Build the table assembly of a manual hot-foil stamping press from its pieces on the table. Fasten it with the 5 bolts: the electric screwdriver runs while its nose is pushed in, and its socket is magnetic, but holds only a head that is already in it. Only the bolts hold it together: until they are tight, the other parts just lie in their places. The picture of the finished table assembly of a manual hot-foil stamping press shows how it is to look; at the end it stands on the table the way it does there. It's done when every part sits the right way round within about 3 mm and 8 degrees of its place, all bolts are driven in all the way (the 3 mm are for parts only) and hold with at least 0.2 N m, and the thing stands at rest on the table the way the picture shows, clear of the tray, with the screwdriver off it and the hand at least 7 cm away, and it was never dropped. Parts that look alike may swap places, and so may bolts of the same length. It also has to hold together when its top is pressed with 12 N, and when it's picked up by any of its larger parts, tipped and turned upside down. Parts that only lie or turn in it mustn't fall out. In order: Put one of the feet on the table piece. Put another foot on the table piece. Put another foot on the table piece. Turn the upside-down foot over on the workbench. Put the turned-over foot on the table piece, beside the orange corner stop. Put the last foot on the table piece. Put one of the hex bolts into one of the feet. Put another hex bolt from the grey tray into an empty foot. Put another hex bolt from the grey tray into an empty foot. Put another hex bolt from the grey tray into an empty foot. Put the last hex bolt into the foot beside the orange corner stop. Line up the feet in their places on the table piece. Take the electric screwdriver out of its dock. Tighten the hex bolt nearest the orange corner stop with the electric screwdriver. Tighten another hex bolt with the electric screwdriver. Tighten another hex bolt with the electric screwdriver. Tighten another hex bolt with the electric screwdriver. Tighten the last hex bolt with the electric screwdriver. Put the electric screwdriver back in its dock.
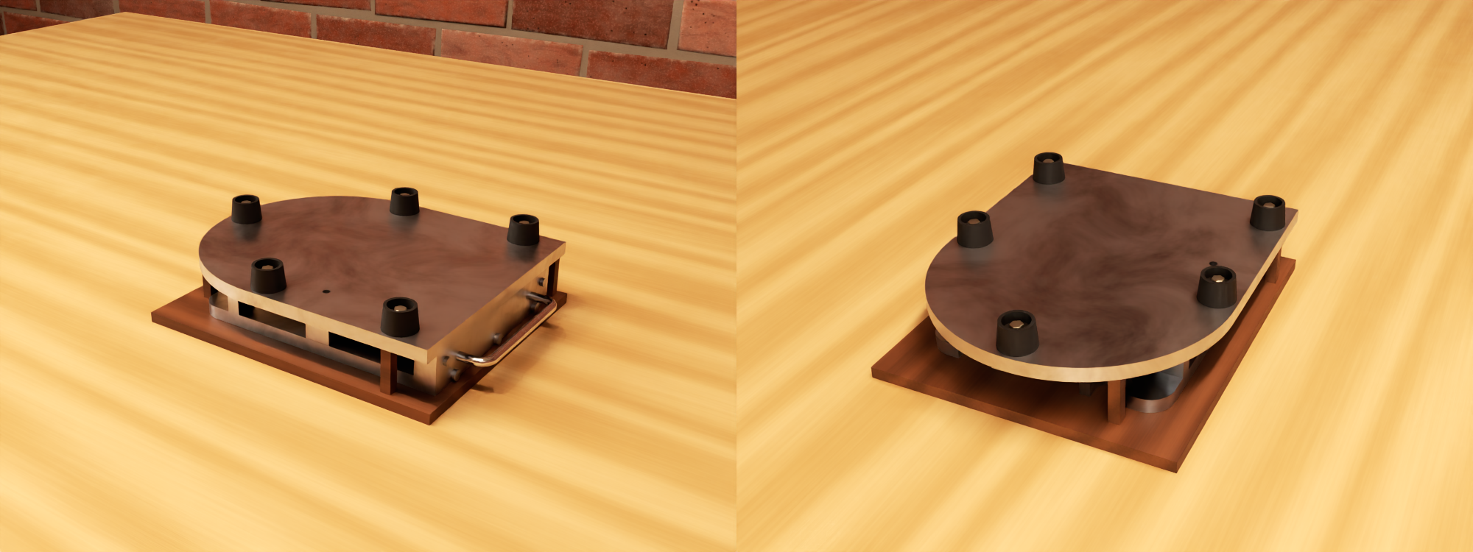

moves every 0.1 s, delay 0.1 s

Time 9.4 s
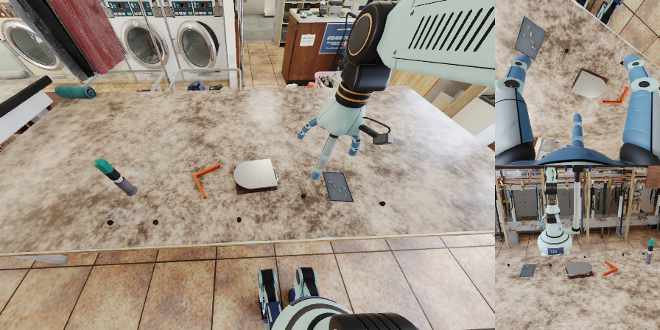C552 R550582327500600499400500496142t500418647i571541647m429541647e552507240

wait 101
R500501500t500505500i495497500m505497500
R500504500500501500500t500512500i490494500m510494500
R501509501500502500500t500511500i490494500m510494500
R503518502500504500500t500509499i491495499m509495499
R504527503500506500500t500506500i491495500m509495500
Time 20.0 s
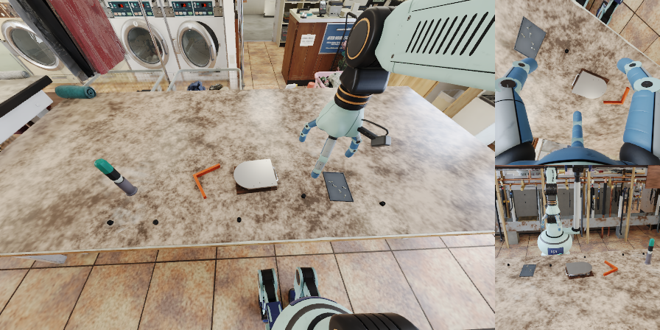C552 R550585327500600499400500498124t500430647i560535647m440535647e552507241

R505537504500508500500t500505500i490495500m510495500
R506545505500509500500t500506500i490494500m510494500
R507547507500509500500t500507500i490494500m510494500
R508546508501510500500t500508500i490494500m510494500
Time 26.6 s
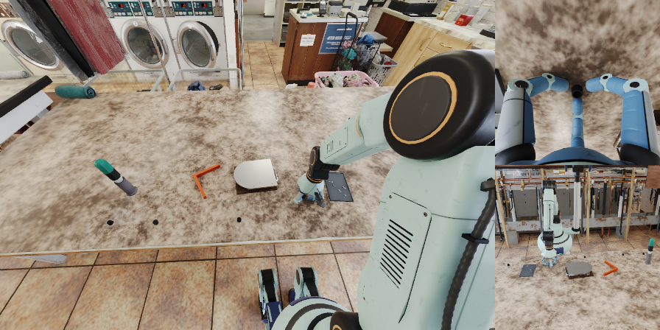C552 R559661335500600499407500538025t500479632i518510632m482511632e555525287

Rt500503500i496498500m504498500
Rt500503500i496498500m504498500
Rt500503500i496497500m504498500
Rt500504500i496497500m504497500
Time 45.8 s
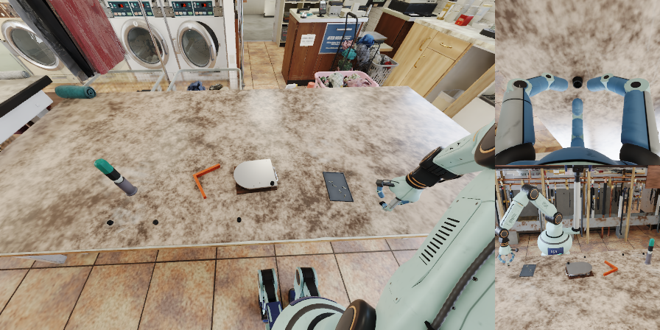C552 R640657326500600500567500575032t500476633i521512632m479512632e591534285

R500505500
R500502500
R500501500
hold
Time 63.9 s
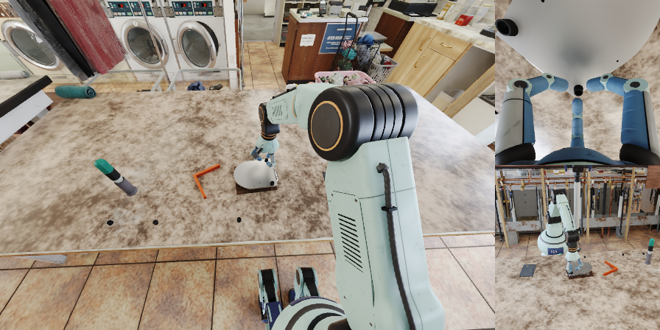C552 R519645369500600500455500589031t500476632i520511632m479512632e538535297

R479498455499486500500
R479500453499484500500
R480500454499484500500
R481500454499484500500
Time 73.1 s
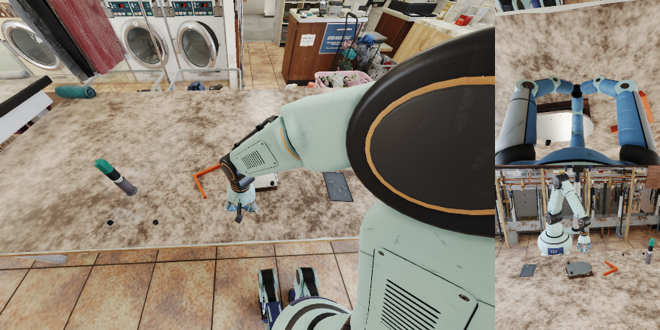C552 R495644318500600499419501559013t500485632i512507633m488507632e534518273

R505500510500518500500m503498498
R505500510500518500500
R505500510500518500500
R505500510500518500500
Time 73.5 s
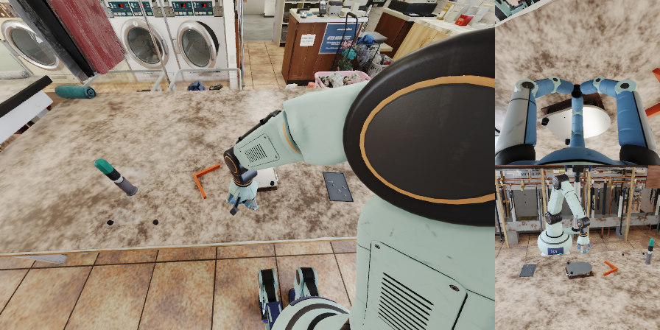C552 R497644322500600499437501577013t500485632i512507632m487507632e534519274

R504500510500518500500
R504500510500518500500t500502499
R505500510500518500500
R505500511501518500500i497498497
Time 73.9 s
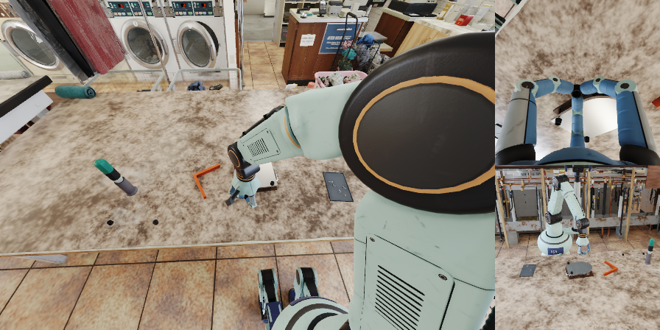C552 R499644326500600499460501592013t500485632i512507632m487507632e535520276

R505500511500518499500
R505500510500518499500
R504500511500518500500i497498498
R504500510501518500500
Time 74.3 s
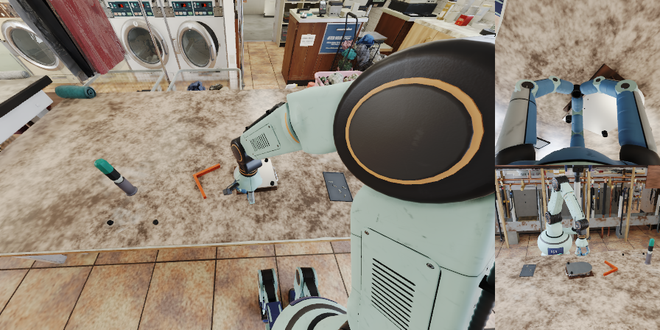C552 R501644331501600499487501599013t500485632i512507632m487507632e535521278

R505500509501517500500
R505500509500517500500
R505500510500518500500
R505500510500518500500
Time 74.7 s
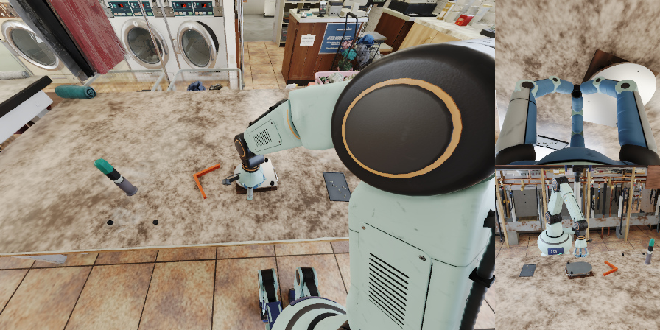C552 R503644335500600499513501599013t500485632i512507632m487507632e535522280

R504500510500518500500
R504500510500517500500
R504500510500516500500
R504500509501514500500
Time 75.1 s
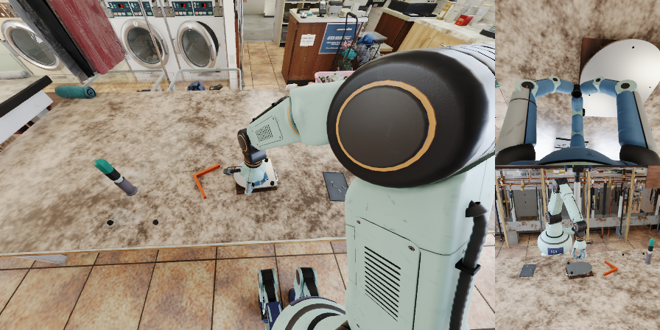C552 R505644340500600499539501592013t500485632i512506632m487507632e535524282

R503500507501511500500
R502499505500508500500
R501499503500505500500
R501500501500503500500
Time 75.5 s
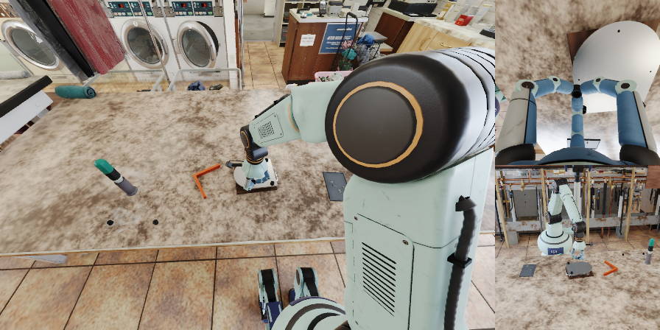C552 R506644343500600499553500585013t500485632i512506632m487507632e536524283

R501500500500502500500
R500500500
hold
hold
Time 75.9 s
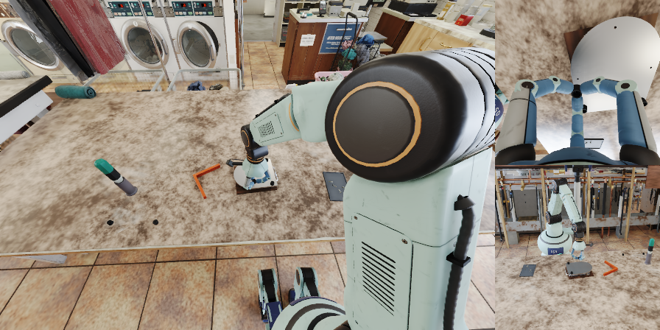C552 R506644343500600499555500584013t500485632i512506632m487507632e536524283

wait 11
R500503501
R501507501i498498499
R501510500
R500511499
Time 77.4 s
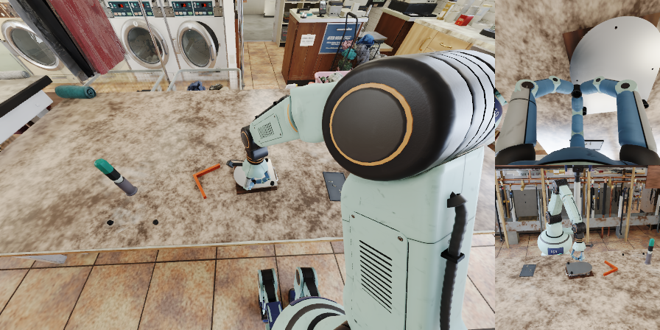C552 R507646343500600499555500584013t500485632i512506632m488507632e535525285

R500510500i497498498
R500507500
R500504500
hold
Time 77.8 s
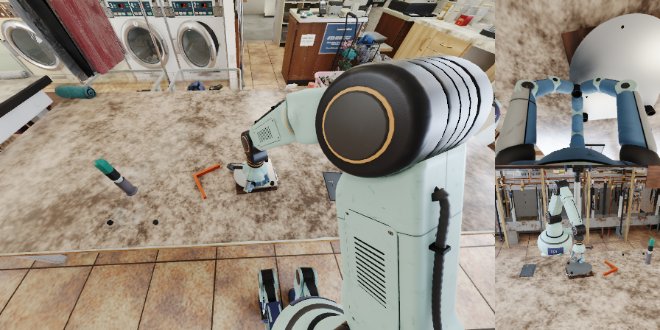C552 R507649343500600499555500584013t500485632i512506632m488507632e535527286

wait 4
R500501500
R500504500
R500505500
R501503500
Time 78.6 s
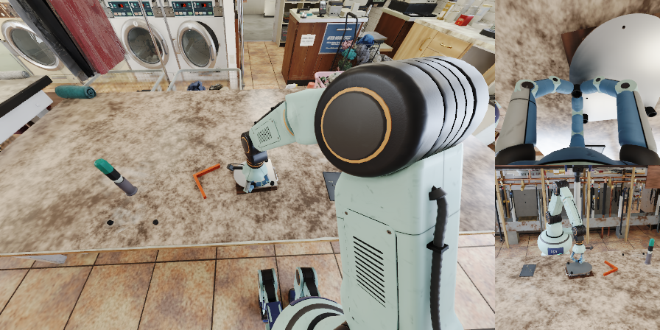C552 R507650343500600500555500584013t500485632i512506632m488507632e534527287

R501502500
R500502500
R499502500
R500502500
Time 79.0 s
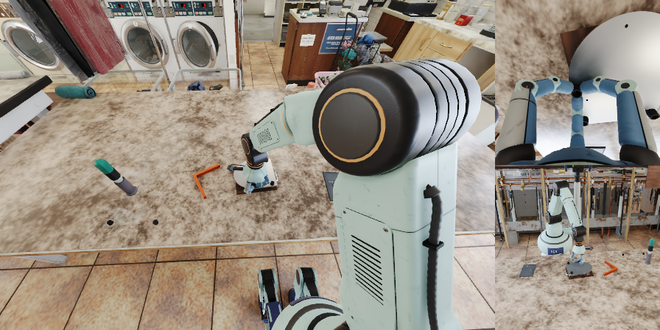C552 R507651343500600499555500584013t500485632i512506632m488507632e534528287

R500500500
Ri497499499
hold
hold
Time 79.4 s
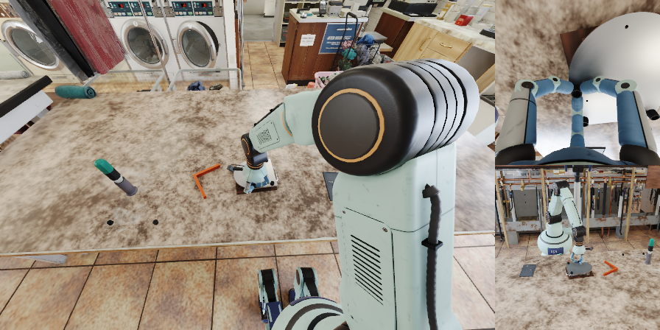C552 R507651343500600499555500584013t500485632i512506632m488507632e534528287

hold
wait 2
Rt500501499i498499499m502499499
Rt500501500i499500500m501500500
Rt500498500i502501500m498501500
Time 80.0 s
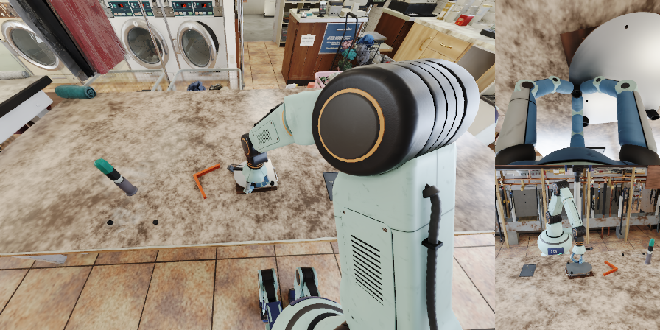C552 R507651343500600500555500584013t500484632i512506632m487507632e534528287

Rt500496500i504502500m496502500
Rt500492501i508505500m493504500
Rt500494500
hold
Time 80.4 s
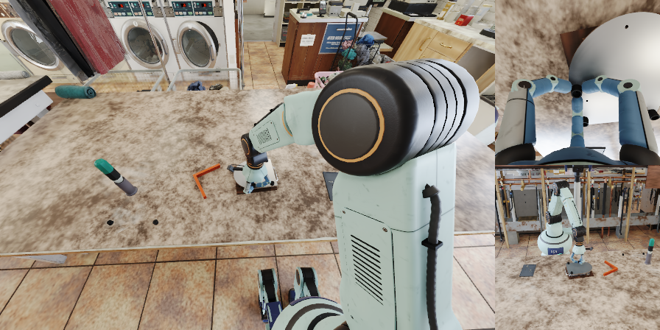C552 R507651343500600500555500584024t500479632i517509632m483510632e534528287

Rt500498500
hold
Rt500500501
Rt500501500
hold
hold
hold
Ri500500501
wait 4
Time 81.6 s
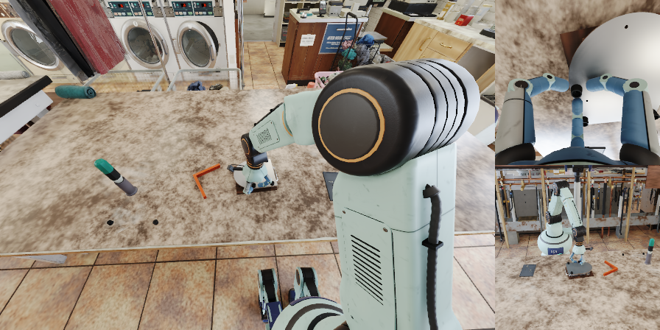C552 R507651343500600500555500584030t500477632i520512633m480511632e534528287

Ri501501501
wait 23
Ri501502500
hold
hold
Ri501501501
Ri501500501
hold
hold
hold
hold
Ri501499501
hold
hold
hold
hold
hold
hold
R500499500
R500496500
R500490500i499500500
R500484500
R500480500
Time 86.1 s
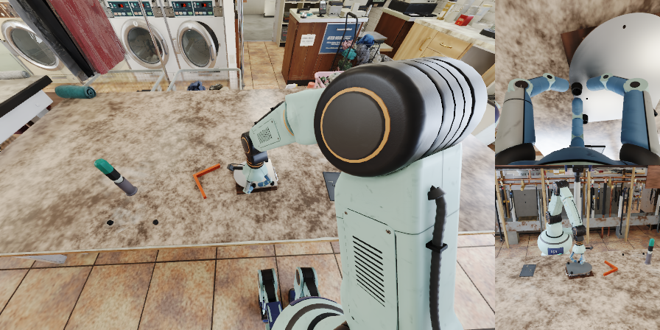C552 R507648343500600499555500584030t500477632i521511633m480511632e535526285

R500481500
R500485501
R500490500
R500494500
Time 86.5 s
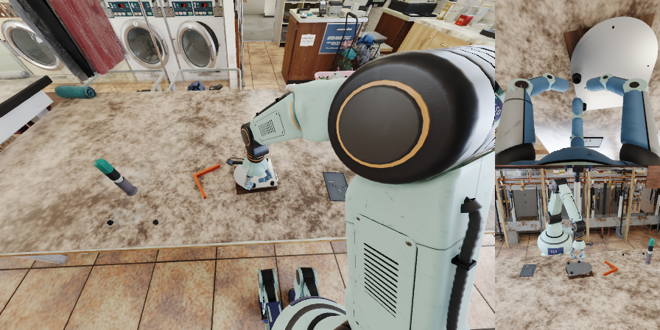C552 R507641343500600500555500584030t500477632i520512633m480511632e536523282

R500496500
R500498500
hold
hold
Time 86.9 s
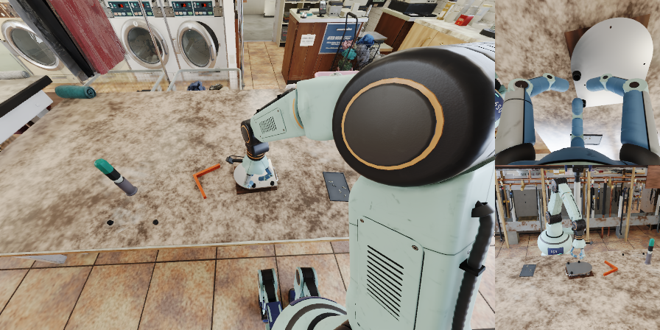C552 R507640343500600499555500584030t500477632i520512633m480511632e537523282

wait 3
B501502500
B503507500
R499500500 B506513500
B508518500
B511523500
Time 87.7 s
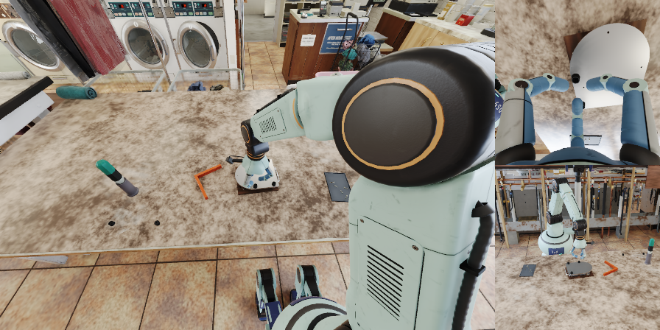C552 R504640344500600500555500584030t500477632i520512633m480511632e533523283

B512527500
B514531500
B515533500
B517535500
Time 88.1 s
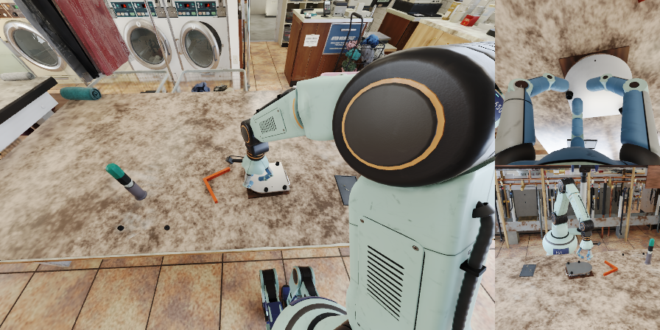C553 R503641339500600500555500584030t500477632i520512633m480511632e531524278

B517536500
B517537499
B516535499
B515533500
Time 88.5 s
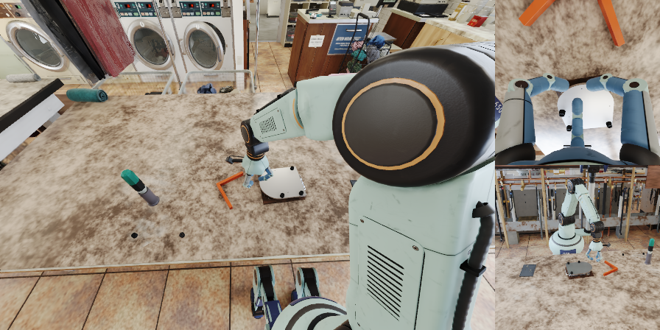C552 R502639342500600499555500584030t500477632i520512633m480511632e530522281

B514531500
B513528500
B511524500
B509519500
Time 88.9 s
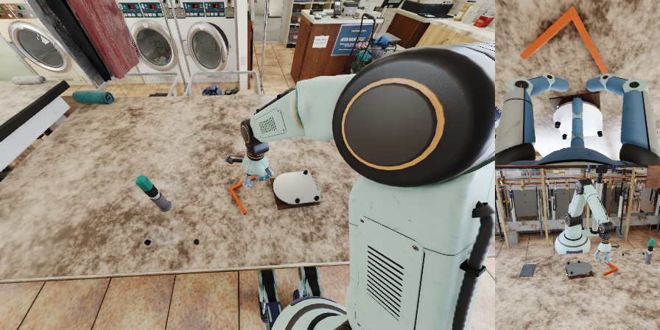C552 R501638341500600499555500584030t500477632i520512633m480511632e530521280

B506514500
B504508500
hold
hold
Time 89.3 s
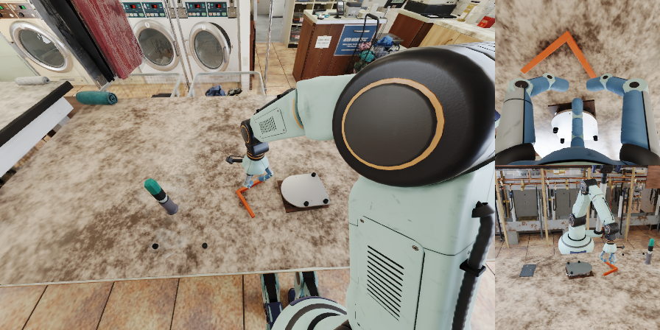C551 R507638345500600499555500584030t500477632i520512633m480511632e537521283

hold
hold
hold
hold
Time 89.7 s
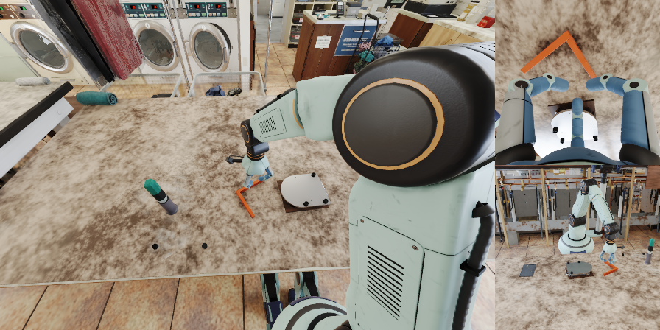C551 R507638345500600499555500584030t500477632i520512633m480511632e537521283

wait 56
Rt500496504i503502503m497502504
Rt500483512i516509512m484509513
Rt500463516i535520516m465520516
Rt500450510i543525510m457525510
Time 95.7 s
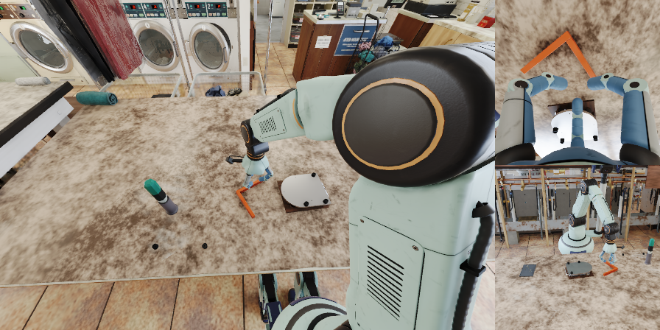C551 R507638345500600499555500584051t500467641i529517641m471517641e537521283

Rt500458502i536521502m464521502
Ri520512497m480512497
hold
Rt500498499i502501499
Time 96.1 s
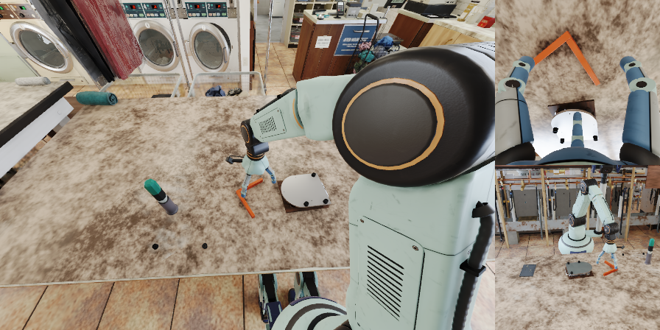C551 R507638345500600499555500584142t500419647i570540647m430540647e537521283

hold
hold
hold
R499499499
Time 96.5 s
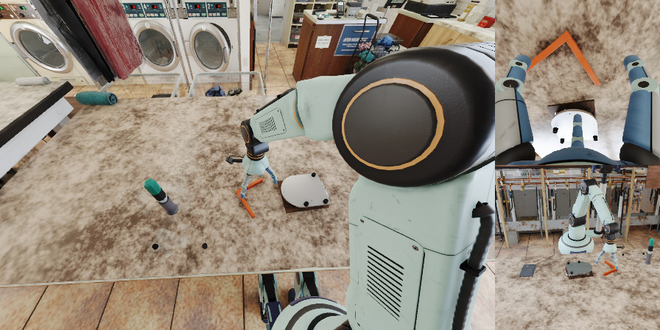C551 R507638345500600499555500584142t500418647i571541647m429541646e537521283

R497497497
R494495492500499500500t500510500i492495500m509495500
R489491485500498500500t500512500i490494500m511494500
R484490479500495500500t500511500i491495500m510494500
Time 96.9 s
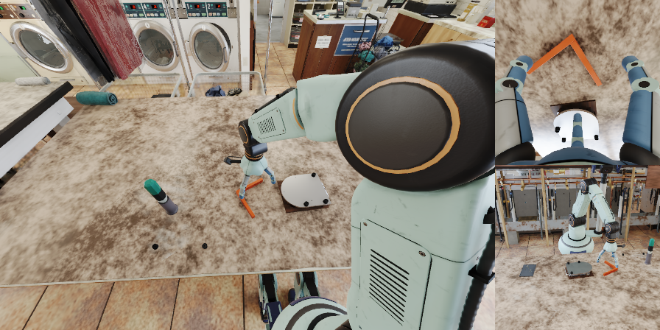C551 R504636341500600500554500584131t500426647i564537647m437537647e537520280

R480492475500491500500t500508499i492495499m509494499
R477496472500487500500t500506500i491495500m510494500
R474498470499484500500t500505500i491495500m510494500
R472500468499483500500t500506500i490494500m511494500
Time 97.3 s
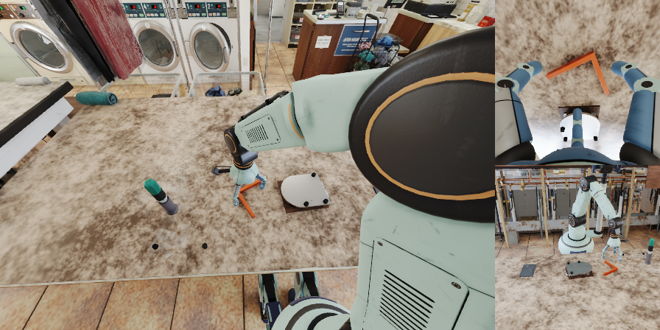C551 R495633329501600500537500593108t500435647i553531647m448530647e535517275

R472501467499483500500t500507500i491495500m510494500
R473500467500483501500t500508500i491495500m510494500
R473500467500482501500t500508500i490494500m511494500
R473500468499483500500t500508500i490494500m510494500
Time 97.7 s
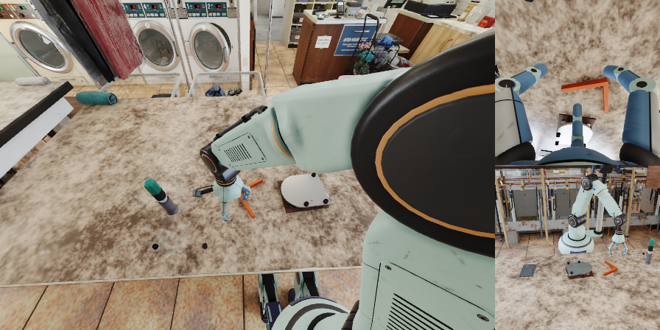C551 R483633315500600500512500599084t500444647i542525647m460523647e533515270

R473500468499483500500t500509500i490494500m510494500
R473500467499483501500t500509500i489494500m510494500
R474502466499483501500t500512500i489494500m511494500
R476508468499485500500t500512500i489493500m510494500
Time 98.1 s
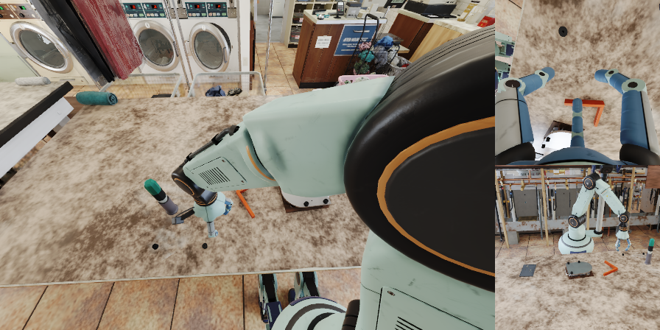C551 R471634301501600500486500599058t500456647i530517647m472516647e528515267

R478517473499489500500t500512500i495497500m505498500
R483522480500493501500t500512500i494497500m504498500
R488522486500496501500t500512500
R493519491t500502499i493496498m506496498
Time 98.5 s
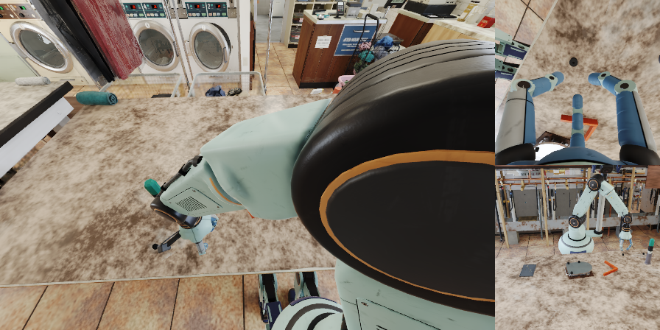C551 R464642291501600500474500597037t500472647i522513647m478513647e520518268

R496514495t500506497i488493495m511494495
R497509496t500510495i484491492m515491492
R499506497t500511496i487492493m513492494
R499503498m507495497
